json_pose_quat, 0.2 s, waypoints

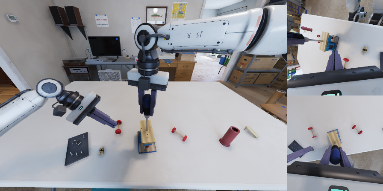R 455 -14 231, 0 0 -100, -34 -94 0, 30. L 457 139 149, 6 -65 -75, -46 65 -60, 2. Base. Camera 158 0 498, 84 0 -54, 0 -100 0
{"right": {"position": [0.455, -0.014, 0.231], "rotation": [0.000, 0.985, -0.175, 0.000], "gripper": 0.030}, "left": {"position": [0.457, 0.139, 0.149], "rotation": [0.058, 0.232, -0.907, 0.346], "gripper": 0.002}, "base": [0.000, 0.000, 0.000]}

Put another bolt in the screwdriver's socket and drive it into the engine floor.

{"right": {"position": [0.455, -0.014, 0.223], "rotation": [0.002, 0.984, -0.178, -0.002], "gripper": 0.000}, "left": {"position": [0.463, 0.110, 0.152], "rotation": [0.116, 0.352, -0.850, 0.374], "gripper": 0.000}}
